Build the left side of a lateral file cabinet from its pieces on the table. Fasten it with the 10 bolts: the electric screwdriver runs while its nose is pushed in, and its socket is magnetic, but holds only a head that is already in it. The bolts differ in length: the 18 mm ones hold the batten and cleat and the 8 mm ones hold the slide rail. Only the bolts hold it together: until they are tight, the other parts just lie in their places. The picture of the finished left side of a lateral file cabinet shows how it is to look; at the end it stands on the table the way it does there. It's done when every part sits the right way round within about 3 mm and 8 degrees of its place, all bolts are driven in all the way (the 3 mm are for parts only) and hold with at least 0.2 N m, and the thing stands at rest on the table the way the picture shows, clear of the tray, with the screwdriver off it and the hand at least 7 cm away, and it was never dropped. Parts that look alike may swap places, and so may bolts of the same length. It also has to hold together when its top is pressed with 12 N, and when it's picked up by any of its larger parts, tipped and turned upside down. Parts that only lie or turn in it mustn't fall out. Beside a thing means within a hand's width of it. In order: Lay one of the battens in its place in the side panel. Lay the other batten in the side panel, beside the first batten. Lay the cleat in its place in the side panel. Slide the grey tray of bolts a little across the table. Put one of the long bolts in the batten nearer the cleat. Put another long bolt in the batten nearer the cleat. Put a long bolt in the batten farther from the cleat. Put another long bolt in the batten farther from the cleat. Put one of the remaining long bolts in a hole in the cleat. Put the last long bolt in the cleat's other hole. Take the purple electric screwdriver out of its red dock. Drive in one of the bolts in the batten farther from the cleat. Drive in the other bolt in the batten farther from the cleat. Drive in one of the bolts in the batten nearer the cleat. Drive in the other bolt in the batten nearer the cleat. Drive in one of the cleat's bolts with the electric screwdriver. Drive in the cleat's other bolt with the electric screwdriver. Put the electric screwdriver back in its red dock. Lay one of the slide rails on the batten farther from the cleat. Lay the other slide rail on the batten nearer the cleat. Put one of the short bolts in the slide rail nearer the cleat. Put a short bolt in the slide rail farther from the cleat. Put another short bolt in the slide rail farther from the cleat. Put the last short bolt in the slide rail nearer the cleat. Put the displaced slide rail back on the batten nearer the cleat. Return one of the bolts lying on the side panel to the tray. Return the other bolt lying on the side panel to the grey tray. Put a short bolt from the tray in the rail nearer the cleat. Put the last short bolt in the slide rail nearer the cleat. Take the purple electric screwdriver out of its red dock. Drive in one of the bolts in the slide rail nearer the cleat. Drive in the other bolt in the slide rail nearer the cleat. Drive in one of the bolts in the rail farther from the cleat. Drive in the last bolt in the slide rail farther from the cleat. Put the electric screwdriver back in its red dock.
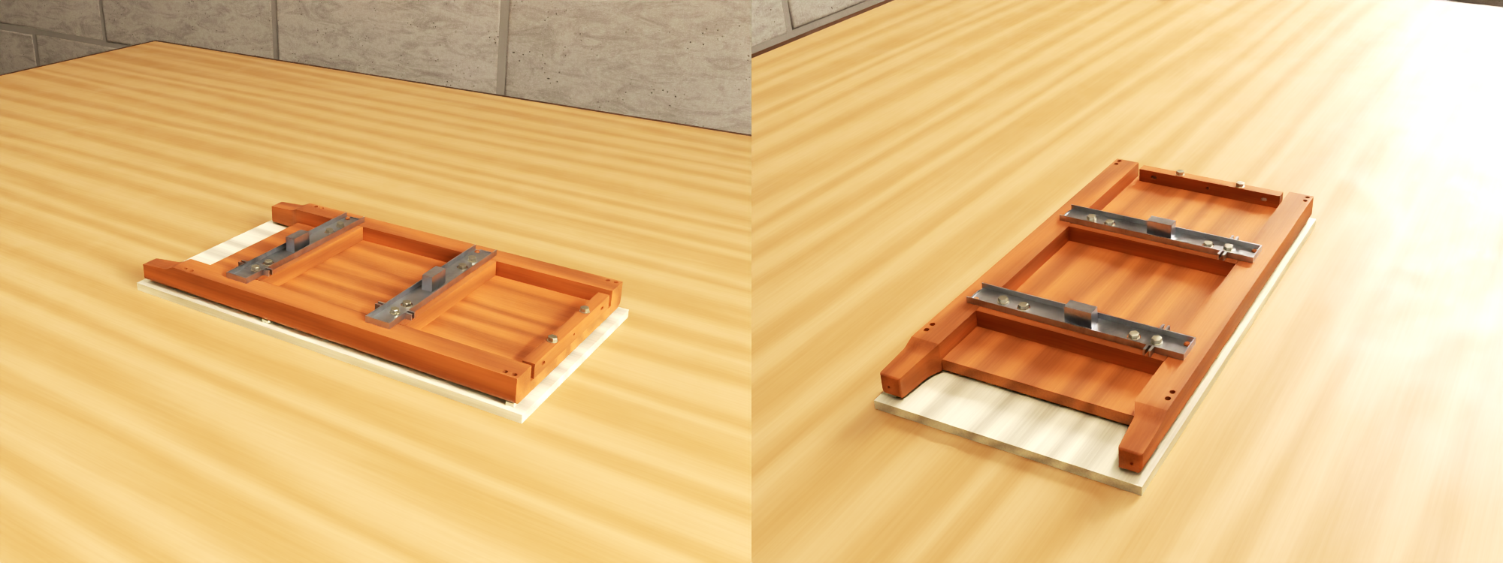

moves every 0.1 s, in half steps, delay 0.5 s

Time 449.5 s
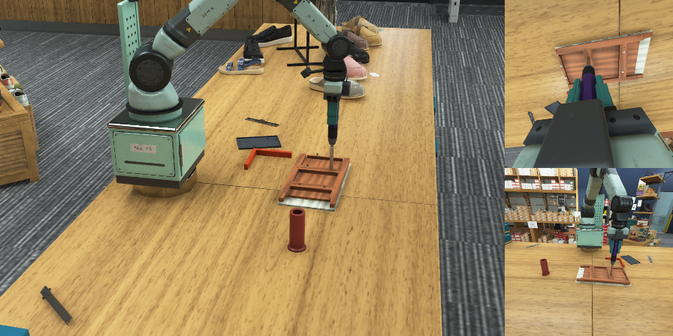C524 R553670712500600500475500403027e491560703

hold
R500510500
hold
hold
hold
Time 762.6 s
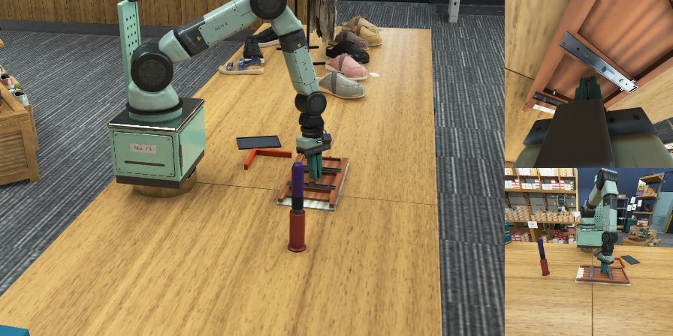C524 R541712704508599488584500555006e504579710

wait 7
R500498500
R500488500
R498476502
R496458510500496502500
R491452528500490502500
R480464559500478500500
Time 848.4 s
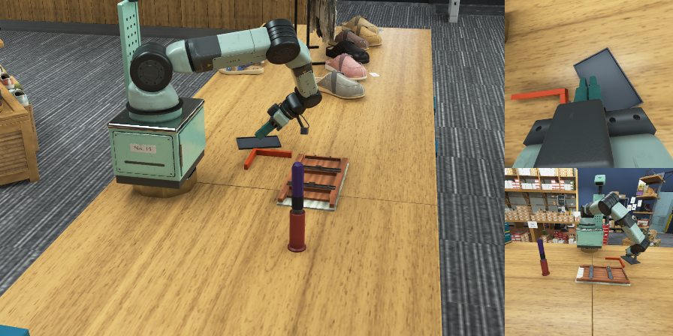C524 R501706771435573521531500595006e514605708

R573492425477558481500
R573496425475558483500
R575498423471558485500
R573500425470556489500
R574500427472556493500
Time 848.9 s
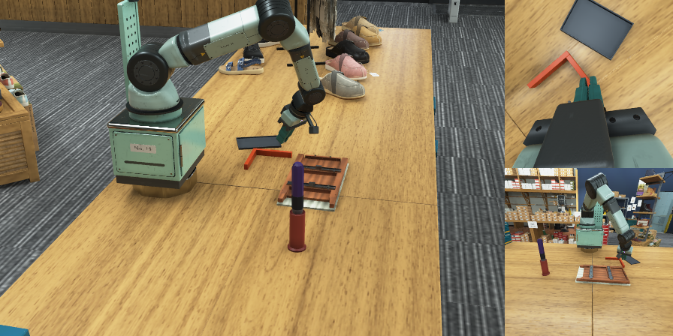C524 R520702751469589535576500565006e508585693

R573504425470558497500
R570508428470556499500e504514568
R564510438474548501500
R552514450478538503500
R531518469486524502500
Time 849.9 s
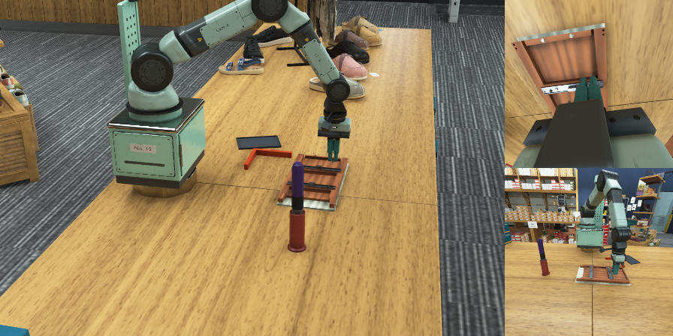C524 R556705715500600499597500475006e506582712

hold
hold
hold
hold
hold
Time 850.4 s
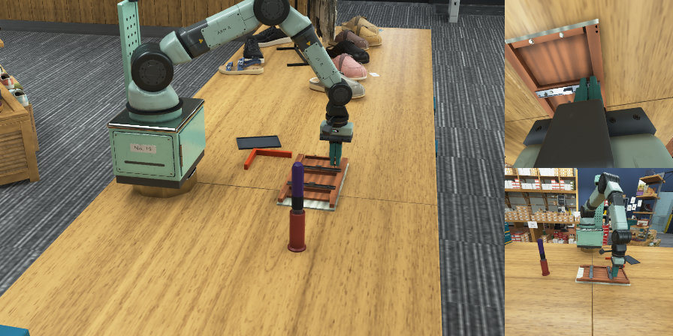C524 R557707715500600499597500475006e506584713

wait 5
R500502498
R500504494
R498504490
R496506490
R498506494
hold
R502502498
hold
R500502500
R500504502
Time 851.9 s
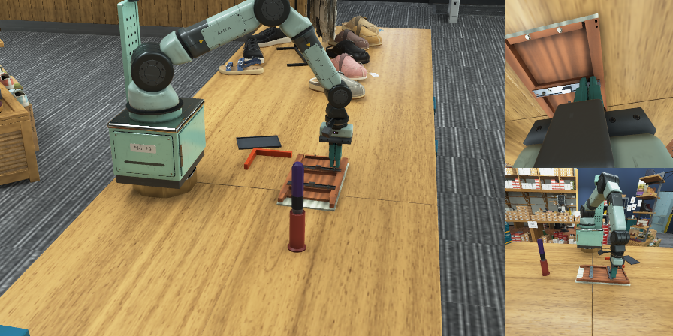C524 R556708713500600499597500475006e507584711

hold
R500502500
R500502500
R500504500
hold
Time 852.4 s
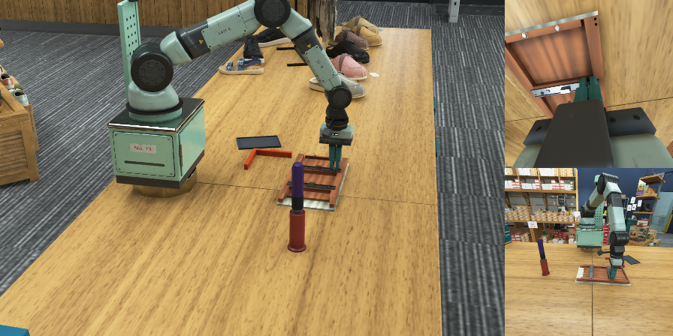C524 R556708713500600499597500475006e507585711

R500500500
hold
hold
hold
hold
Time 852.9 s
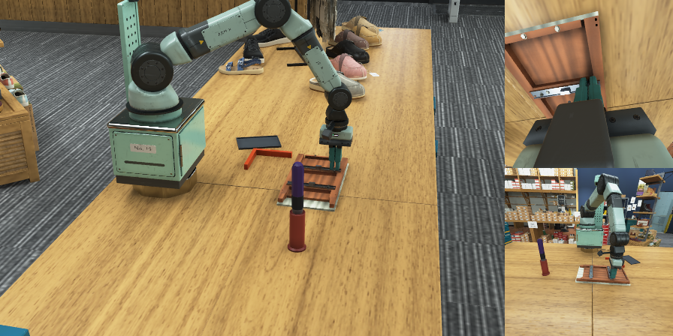C524 R556709713500600499597500475006e507586711

hold
hold
R500500500500500500514
R500500500500500500507
hold
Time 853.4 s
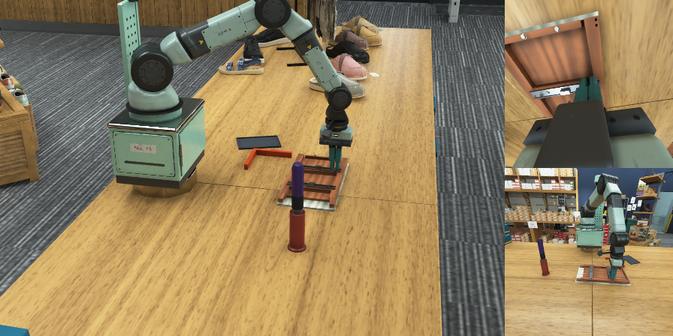C524 R556709713500600499597500475006e507585711

hold
hold
hold
hold
hold
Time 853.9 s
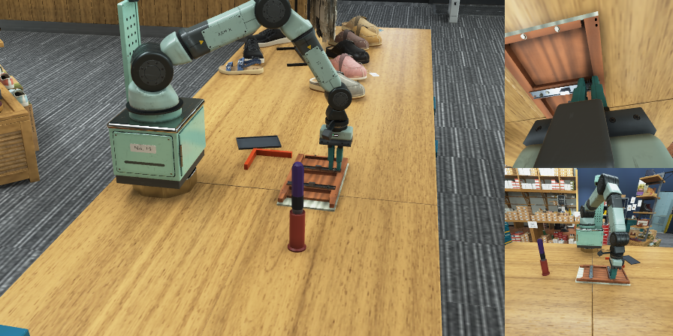C524 R556709713500600499597500475014e507585711

hold
hold
hold
hold
hold
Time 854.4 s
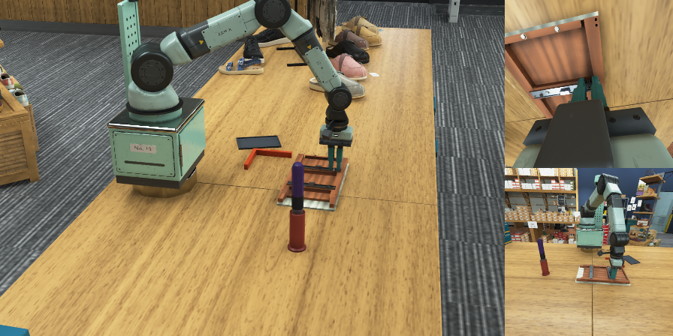C524 R556709713500600499597500475013e507585711

hold
hold
hold
hold
hold
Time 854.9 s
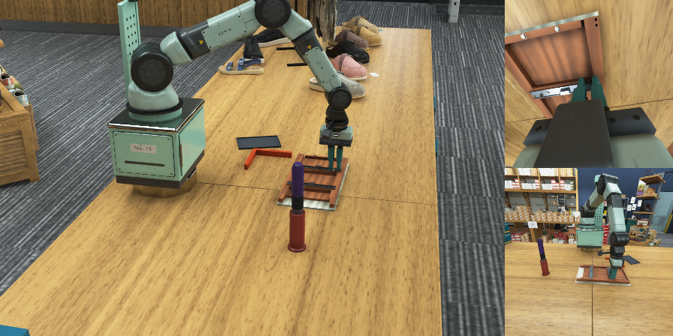C524 R556709713500600499597500475013e507585711

hold
hold
hold
hold
hold
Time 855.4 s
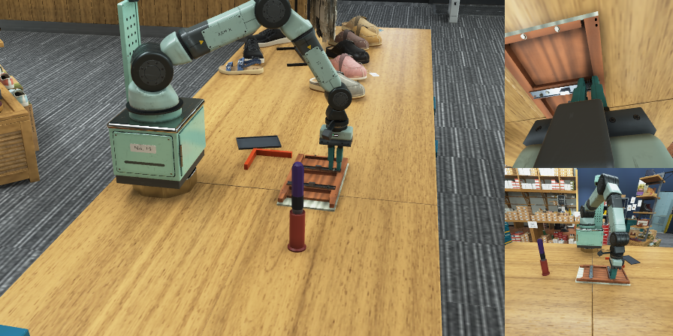C524 R556709713500600499597500475013e507585711

hold
hold
hold
hold
hold
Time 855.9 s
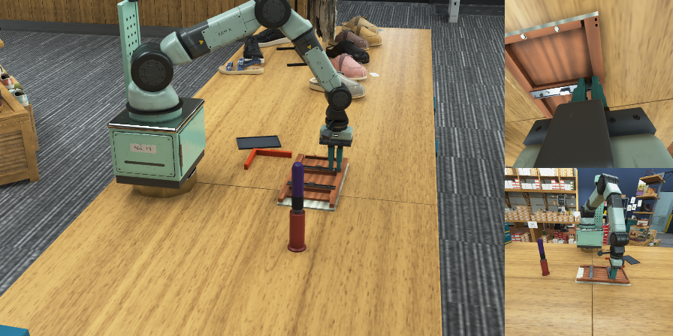C524 R556709713500600499597500475013e507585711

hold
hold
hold
hold
hold
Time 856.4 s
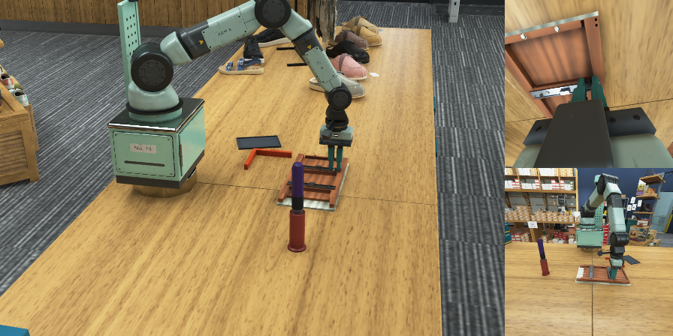C524 R556709713500600499597500475013e507585711

hold
hold
hold
hold
hold
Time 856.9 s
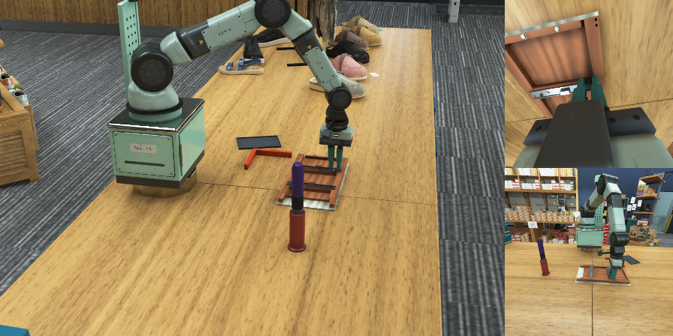C524 R556709713500600499597500475013e507585711

hold
hold
hold
hold
hold
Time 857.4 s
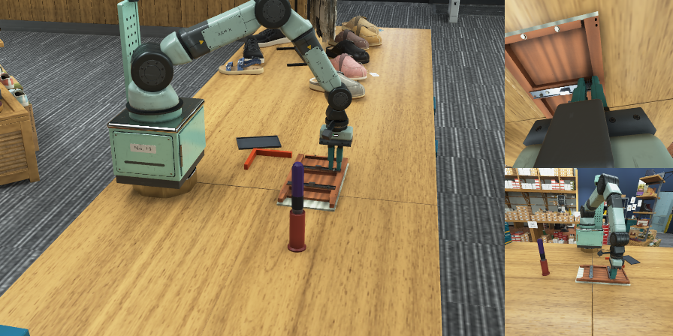C524 R556709713500600499597500475013e507585711

hold
hold
hold
hold
hold
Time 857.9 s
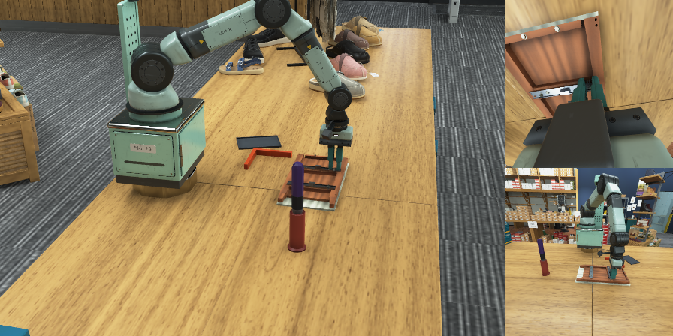C524 R556709713500600499597500475013e507585711

hold
R500498500
R500496500
R500494500
R500492500
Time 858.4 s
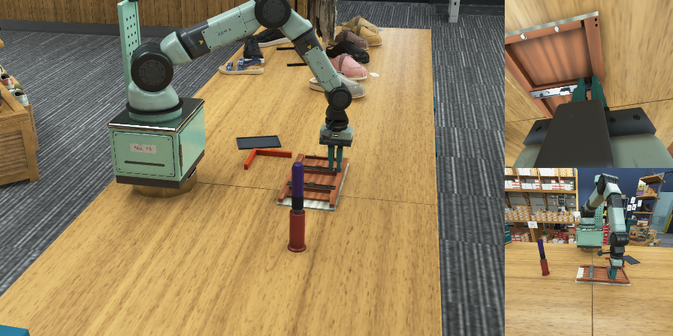C524 R556709713500600499597500475013e507585711

R500490500
R500488500
R500486500
R500486500
R500486500
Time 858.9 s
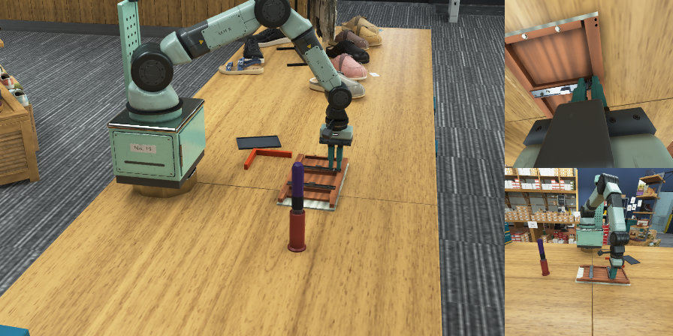C524 R556708713500600499597500475013e507585711

R500486500
R500490500
R500494500
hold
hold
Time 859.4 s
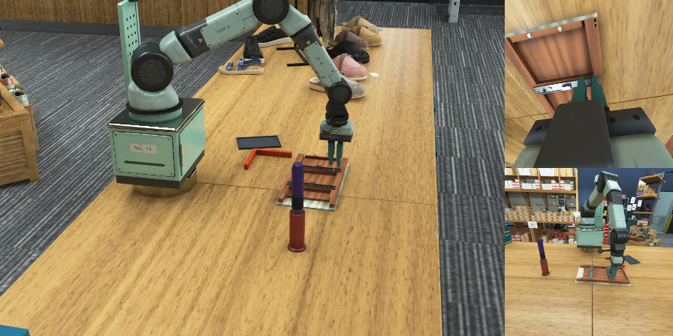C524 R556705713500600499597500475013e505582711

hold
hold
hold
hold
hold
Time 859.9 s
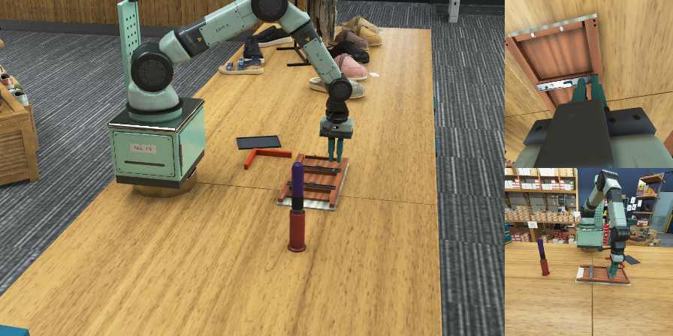C524 R556703713500600499597500475013e505581711

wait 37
R500498500500500500540
R500492500500500500540
R500484500500500500540
R496470490500506500540
R489456476500516500535
R483444459500528500500
R476436441500540502500
R474436429500548500500
R471438423500552500500
R469440419500554500500
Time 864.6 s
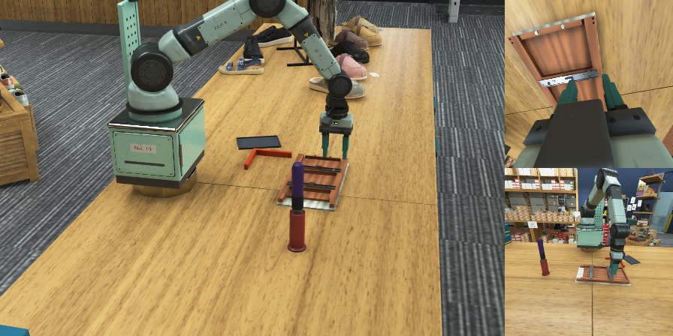C524 R555696711500600499595499469063e502576710

R471444421500554500500
R469444415500558500500
R467448417502558502500e469470481
R465450415500558502500
R467452417500558500500
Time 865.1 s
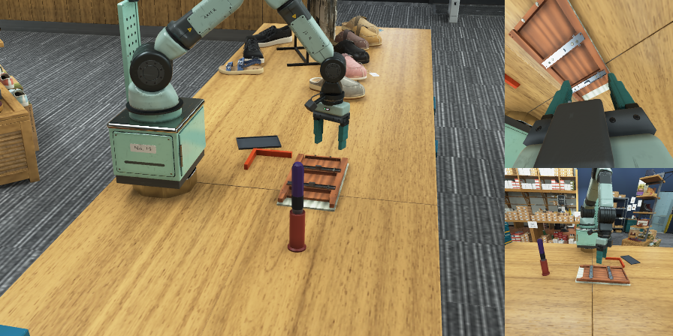C524 R548679692500600499573499431070e493562702

R465454411500560500500
R463458407500562500500
R465466407500562500500
R465468405500562500500
R465474407500562500500
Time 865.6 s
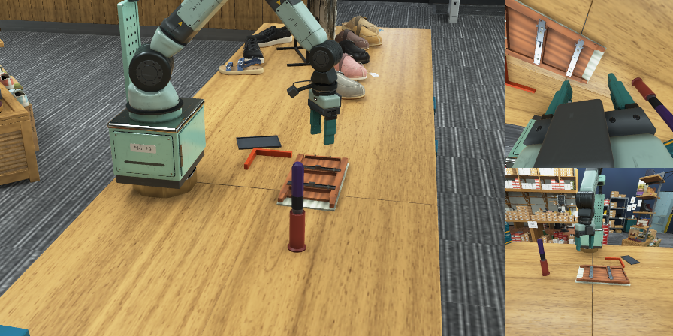C524 R539665669500600500525500403070e484553696

R463478405498564500500
R463484407498564500500
R463488407500564500500e511516472
R465492413500558500500
R471496427500548500500
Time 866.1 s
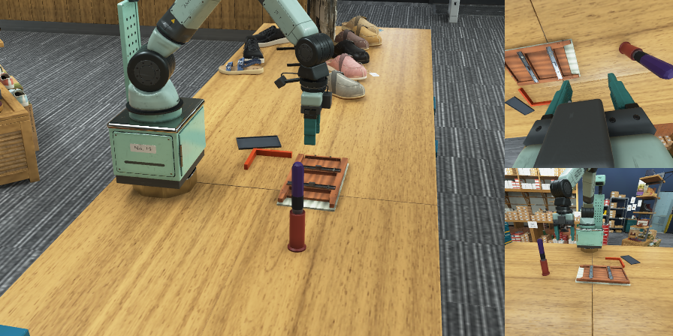C524 R530655643500600501466501406070e480550688

R480498449500534500500
R487498470498520500500
R493500484498512500500
R498500494
R500500498
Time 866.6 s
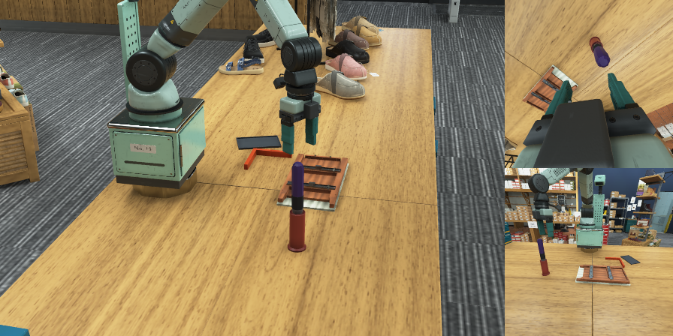C524 R520652619500600501421501439070e483554680

R500500500500500500500
R500500500
hold
hold
hold
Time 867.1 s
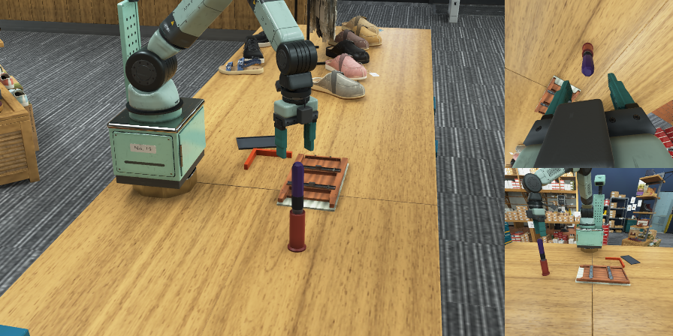C524 R519652614500600500415500448070e483555678

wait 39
R500500500500500500482
R500504498500506500500
R502508496500514500500
R506518492500528500500
R508530490500544500500
R508548490500538500500
R504566494500520500500
R500572498500506500500
R500570500
R500556500
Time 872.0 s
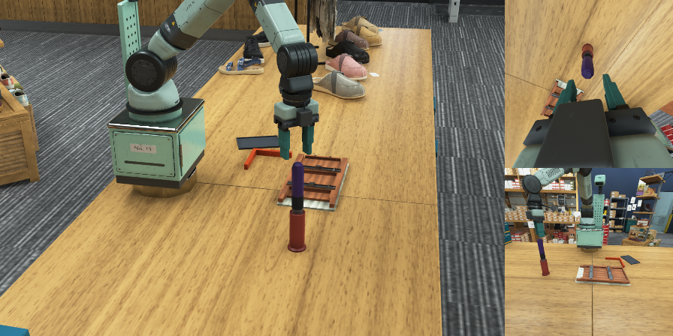C524 R519655613500600500408500462052e487559677

R500534500
R500516500e508510502
R500508500
hold
R500500500500500500460
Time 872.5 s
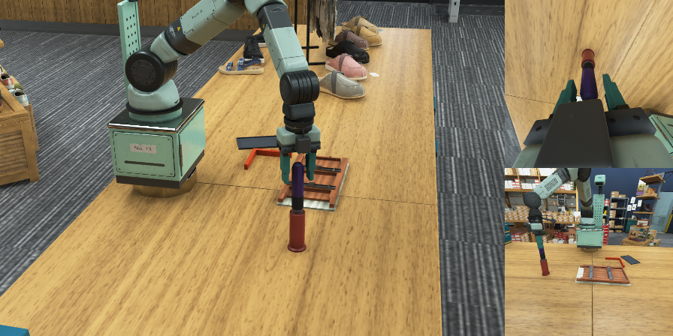C524 R520672612500600500403500475052e493567672

R500500500500500500460
R500500500500500500460
R500500500500500500466
hold
hold
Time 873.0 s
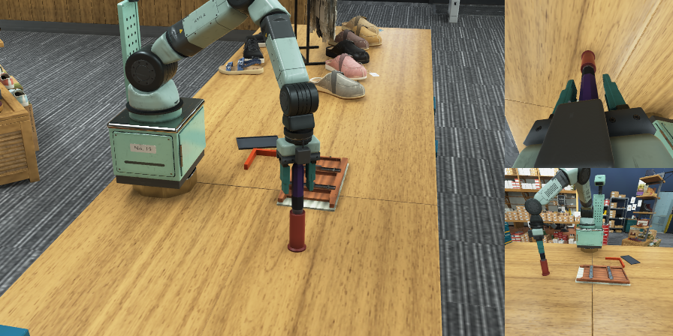C524 R520676612500600500403500475052e494569672

hold
hold
hold
hold
hold
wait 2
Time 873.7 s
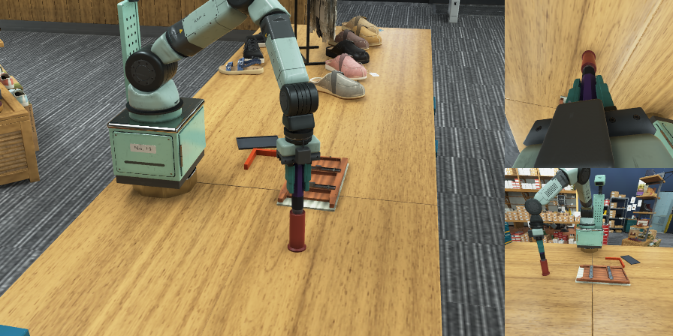C524 R520676612501600500403501475027e494569672

hold
R498492500
R498482500
R500462500
R502440500
R502420500
R502406500
R504400504
R504402512500496500500
R515432539498488500500
R528468571498478500500e486474553
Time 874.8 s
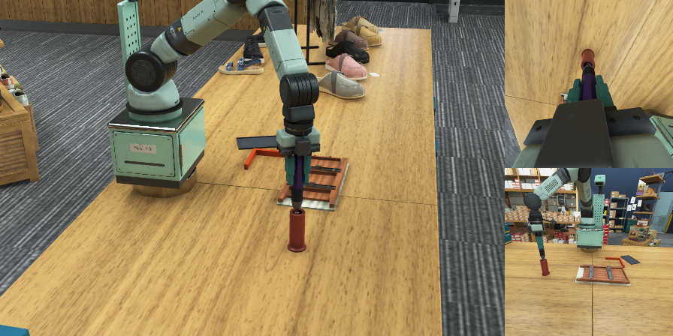C524 R520666612500600500403500475027e490563675

R535500591498472500500
R537512595500472498500
R537516597500470498500
R535518597498470500500
R535520597498470500500
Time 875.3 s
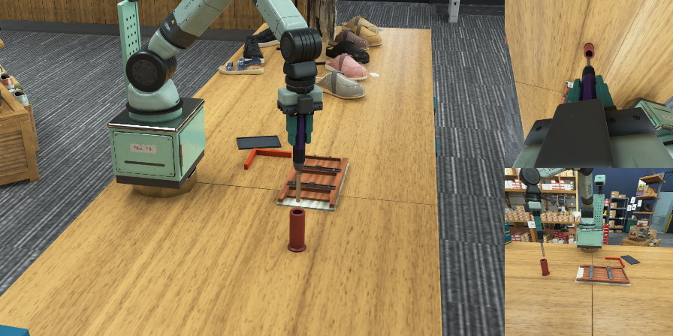C524 R523643618500600499405500469027e483553685

R535518595500472498500
R535518599500470498500e500500544
R535518593498470498500
R535520597500470498500
R535518595500472498500
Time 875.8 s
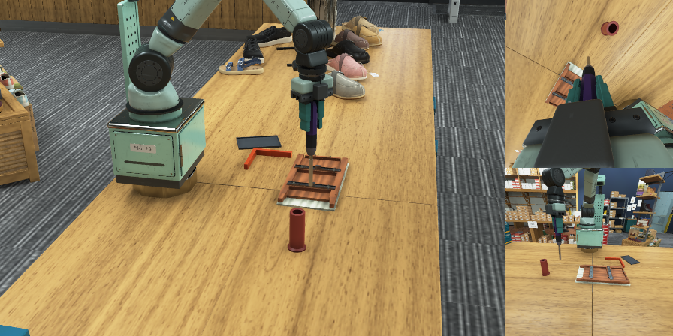C524 R532648645501600498417500444027e481550697

R537518597500470498500
R537520595498470498500
R535520595498470498500
R535518595500470498500
R533516591500472498500
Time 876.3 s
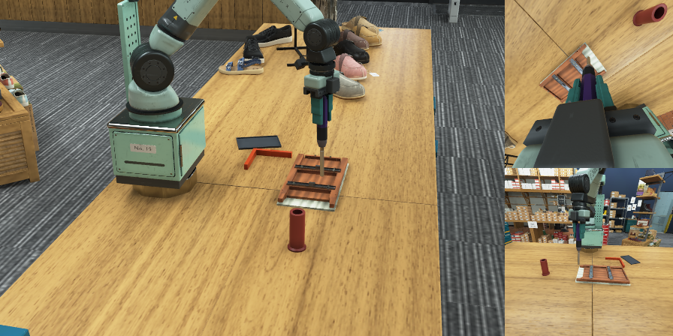C524 R541653671503600498436500423027e481551708

R533518587500472498500e513522538
R527526573500476500500
R518534547500486500500
R509530524500494498500
R502522510
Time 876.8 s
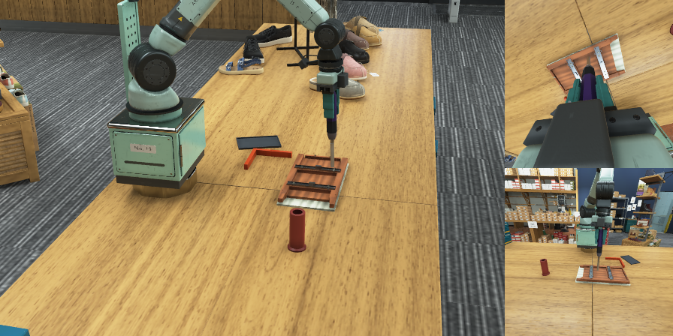C524 R551659697506600498460500408027e483555718

R500512500
R500506498
hold
R500498500500498500500
hold
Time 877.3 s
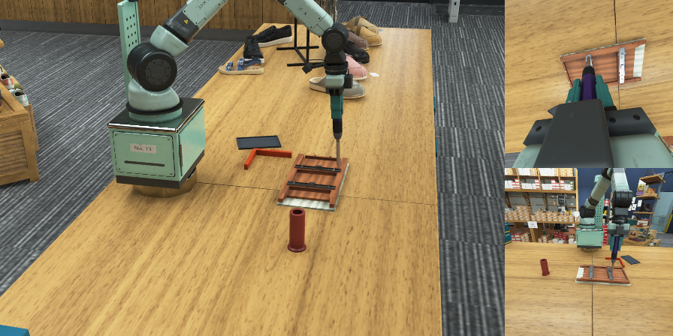C524 R556666711507600498474500403027e487560723

hold
hold
hold
hold
hold
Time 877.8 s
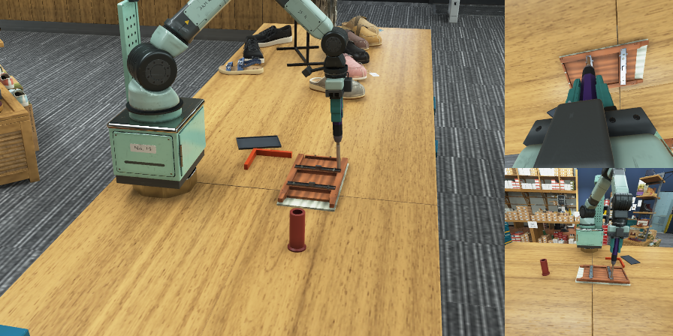C524 R556668711507600498475500403027e488561723

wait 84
R500502500
R502506500
R500506500
R496502500
R492498502
R494498502
R496498502
R498498500
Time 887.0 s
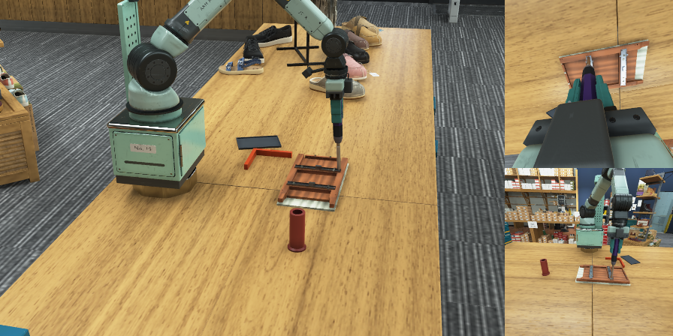C524 R556669711507600498475500403027e488561723

R502496500
R504498498
R504496498
R502492500
R498492500
